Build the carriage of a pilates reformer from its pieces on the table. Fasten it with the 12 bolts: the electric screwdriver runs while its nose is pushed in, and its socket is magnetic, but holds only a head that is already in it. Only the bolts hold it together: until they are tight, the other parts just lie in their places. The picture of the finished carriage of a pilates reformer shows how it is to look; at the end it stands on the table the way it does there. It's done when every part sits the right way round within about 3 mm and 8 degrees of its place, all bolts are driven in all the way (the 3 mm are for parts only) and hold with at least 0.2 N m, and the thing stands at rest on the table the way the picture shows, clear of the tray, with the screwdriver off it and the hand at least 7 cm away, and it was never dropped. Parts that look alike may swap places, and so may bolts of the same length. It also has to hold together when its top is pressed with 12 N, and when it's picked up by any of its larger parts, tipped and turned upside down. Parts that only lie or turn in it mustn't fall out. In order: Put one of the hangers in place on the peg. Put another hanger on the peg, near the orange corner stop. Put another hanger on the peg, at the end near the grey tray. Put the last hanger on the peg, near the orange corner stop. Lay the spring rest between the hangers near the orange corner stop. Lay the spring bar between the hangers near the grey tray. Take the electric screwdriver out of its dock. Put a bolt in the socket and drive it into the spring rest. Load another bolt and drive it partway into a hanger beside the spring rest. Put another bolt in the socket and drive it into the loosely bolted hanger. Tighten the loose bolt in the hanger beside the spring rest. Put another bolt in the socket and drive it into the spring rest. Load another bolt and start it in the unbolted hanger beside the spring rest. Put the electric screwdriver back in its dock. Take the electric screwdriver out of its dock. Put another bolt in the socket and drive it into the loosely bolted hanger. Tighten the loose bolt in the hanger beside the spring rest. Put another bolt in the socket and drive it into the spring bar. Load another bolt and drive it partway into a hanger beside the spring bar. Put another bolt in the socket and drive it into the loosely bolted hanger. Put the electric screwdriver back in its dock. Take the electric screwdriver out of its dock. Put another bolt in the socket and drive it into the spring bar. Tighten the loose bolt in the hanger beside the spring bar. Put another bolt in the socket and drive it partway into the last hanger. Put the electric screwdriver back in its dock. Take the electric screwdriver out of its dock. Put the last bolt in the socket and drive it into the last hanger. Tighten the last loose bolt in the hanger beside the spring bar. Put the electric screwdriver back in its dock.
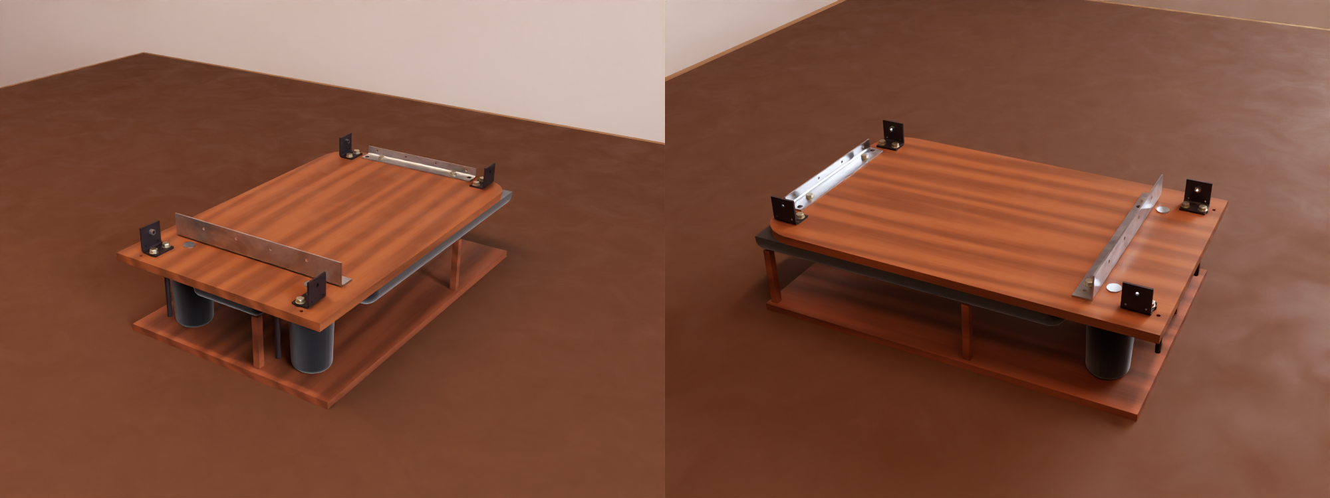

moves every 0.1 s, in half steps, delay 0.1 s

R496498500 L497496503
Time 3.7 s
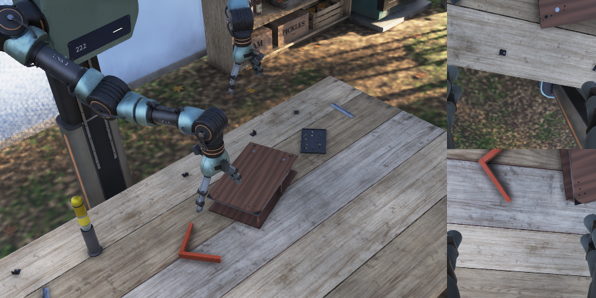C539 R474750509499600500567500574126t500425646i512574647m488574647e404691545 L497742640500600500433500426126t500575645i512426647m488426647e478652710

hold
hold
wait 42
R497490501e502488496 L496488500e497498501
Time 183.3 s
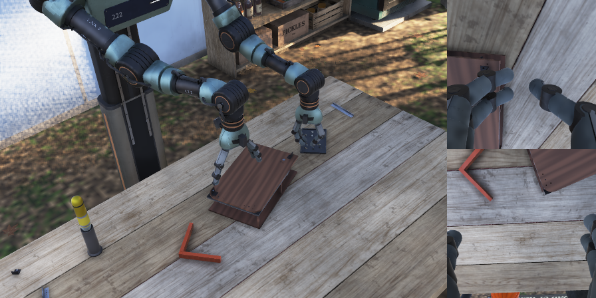C539 R488738519499600500577501564126t500425646i512574647m488574647e423678566 L550777593500600501589500454016t500517645i512484647m488484646e492700647

L513498499
hold
hold
hold
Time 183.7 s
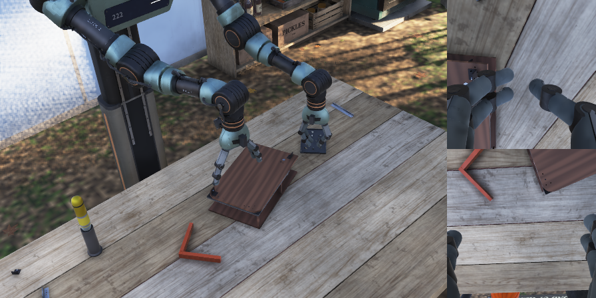C539 R488738519499600500577501564126t500425646i512574647m488574647e423679566 L553777592500600501589500454016t500517645i512484647m488484646e496697644

hold
hold
hold
hold
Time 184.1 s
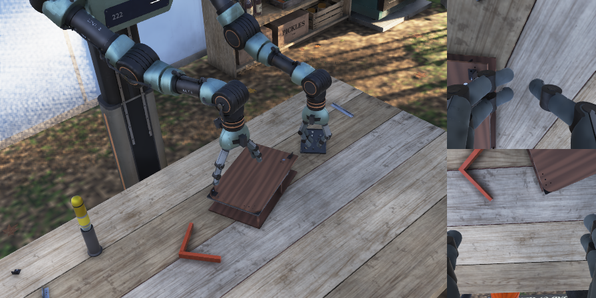C539 R488738519499600500577501564126t500425646i512574647m488574647e423678566 L553777592500600501589500454016t500517645i512484647m488484646e496697644

R495506502e502504494 L496506500e502506496
R495522502e502520494 L497522501e502522494
R497536501e502534494 L497534501e502536496
R498538499e502536494 L498536499e502538496
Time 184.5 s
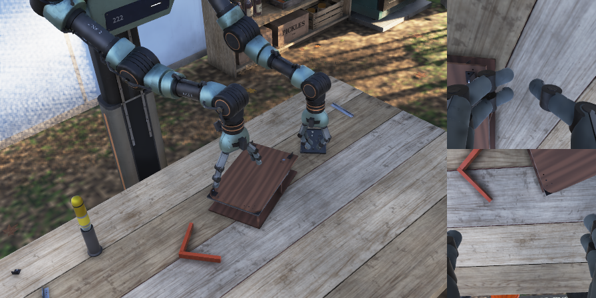C539 R488743519499600500577501564126t500425646i512574647m488574647e423683566 L553782592500600500589500454016t500517645i512484647m488484646e496701644

R497532501e502530496 L497532501e502532496
R495516502 L497516501
R495502502
hold
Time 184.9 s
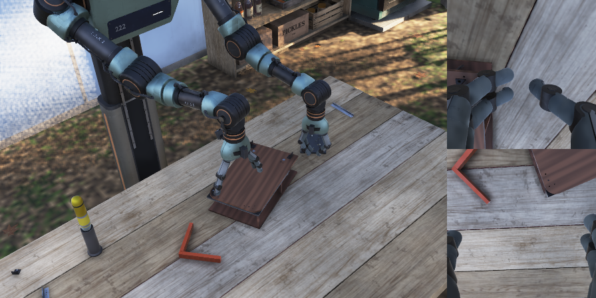C539 R488748519499600500577501564126t500425646i512574647m488574647e423688566 L553787592500600500589500454016t500517645i512484647m488484646e496706644

hold
hold
hold
hold
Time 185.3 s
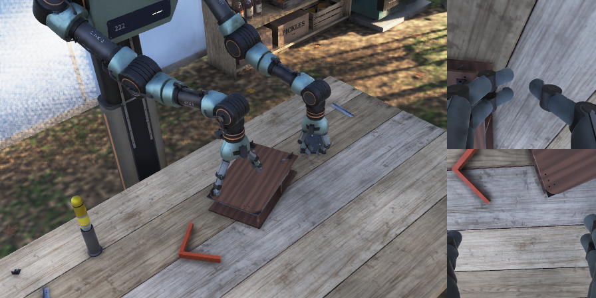C539 R488748519499600500577501564126t500425646i512574647m488574647e423688566 L553787592500600501589500454016t500517645i512484647m488484646e496706644

hold
hold
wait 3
R491500496500502500500
R477502482500506500500
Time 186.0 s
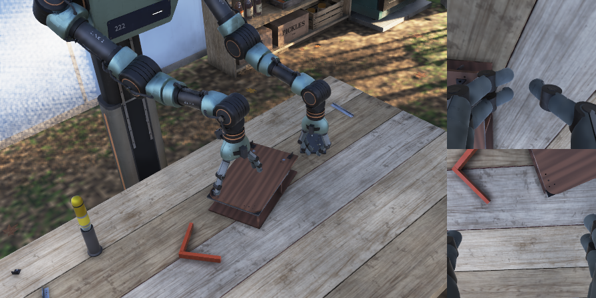C539 R488748519499600500577501563126t500425646i512574647m488574647e423688566 L553787592500600500589500454016t500517645i512484647m488484646e496706644

R454504464503512499500
R429506442504518500500
R406508429504522500500
R391506423503524499500
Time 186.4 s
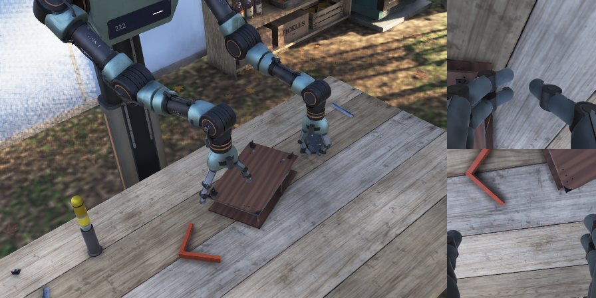C539 R474750508499600503585499553126t500425646i512574647m488574647e415693560 L553787592500600500589500454016t500517645i512484647m488484646e496706644

R381500423501524498500
R373492426500524500500
R377486436500520500500
R385482448497516501500
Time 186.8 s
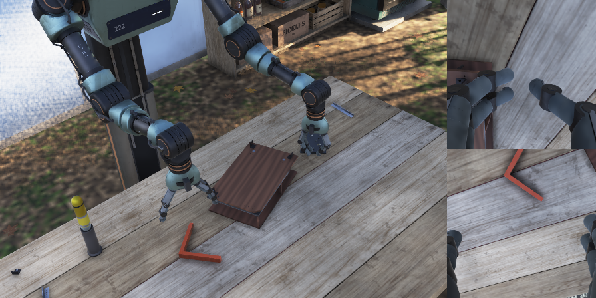C539 R447748491501600503593498538126t500425646i512574647m488574647e397701552 L553787592500600501589500454016t500517645i512484647m488484646e496706644

R403482462497512503500
R423482472497508503500
R449484483497506501500
R471490492
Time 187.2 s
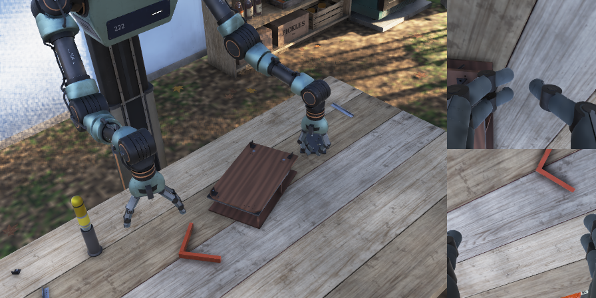C539 R430745485500600500595500531126t500425646i512574647m488574647e384704548 L553787592500600501589500454016t500517645i512484647m488484646e497706644

hold
hold
R499498502
hold
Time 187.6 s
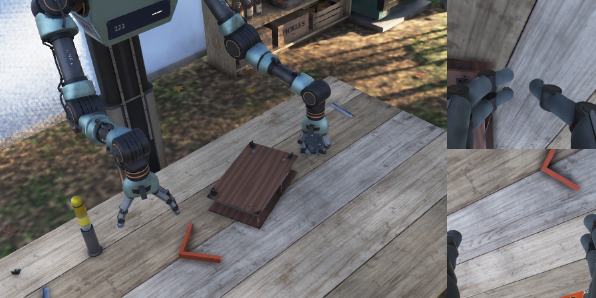C539 R429745484500600500595500531126t500425646i512574647m488574647e383704548 L553787592500600501589500454016t500517645i512484647m488484646e497706644

hold
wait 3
R492498503500502500500t500506500i500494500m500494500
R474502506500512500500t500512500i500488500m500488500
R449506509500522500500t500511500i500489500m500489500
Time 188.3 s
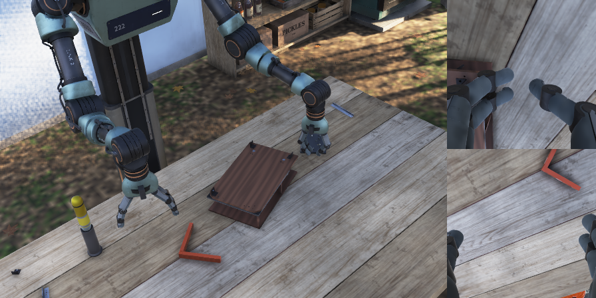C539 R427745485499600500596500527118t500432646i512567647m488567647e381705548 L553787592500600501589500454016t500517645i512484647m488484646e496706644

R424514512500534500500t500509499i500490499m500490499
R406522513500542500500t500507500i500489500m500489500
R398526512500546500500t500506500i500489500m500489500
R397528509500548500500t500506500i500488500m500488500
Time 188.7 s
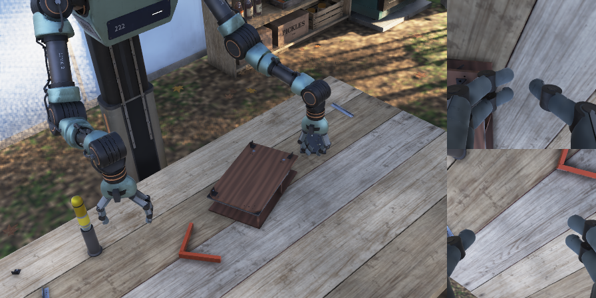C539 R408750487499600500600501497094t500442646i512553647m488553647e362709550 L553787592500600501589500454016t500517645i512484647m488484646e496706644

R400528511500548500500t500507500i500489500m500489500
R400528511500548500500t500507500i500489500m500489500
R396528511500548500500t500508500i500488500m500488500
R391528511500548500500t500509500i500490500m500490500
